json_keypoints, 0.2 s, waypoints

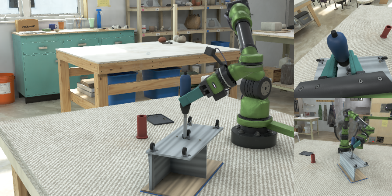R 408 142 249, 57 -63 -53, -74 -67 0, 32. Camera 1087 1149 540, -46 -85 -23, -88 48 -2
{"arm": {"points": [339.4, 217.6, 312.1, 427.1, 159.3, 248.9, 388.2, 124.3, 248.9]}}

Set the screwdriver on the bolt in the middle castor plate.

{"arm": {"points": [338.6, 213.8, 312.7, 422.8, 152.6, 249.2, 391.1, 124.1, 249.1]}}
